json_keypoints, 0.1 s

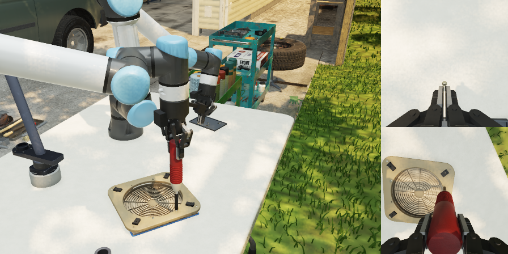R 497 -1 241, 1 1 -100, 85 -53 0, 35. L 359 551 69, -5 -34 -94, -95 29 -5, 2. Camera 871 -792 732, -35 83 -44, 92 39 1
{"right": {"points": [495.7, -2.4, 360.8, 473.6, 13.9, 240.7, 520.6, -15.7, 240.9]}, "left": {"points": [364.4, 591.6, 181.8, 348.1, 554.5, 68.3, 368.9, 548.1, 69.5]}}

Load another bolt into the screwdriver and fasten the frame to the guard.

{"right": {"points": [495.8, -2.8, 357.7, 477.8, 11.3, 237.7, 516.5, -13.1, 237.7]}, "left": {"points": [378.7, 565.0, 175.7, 361.4, 506.1, 72.1, 380.8, 501.4, 73.5]}}
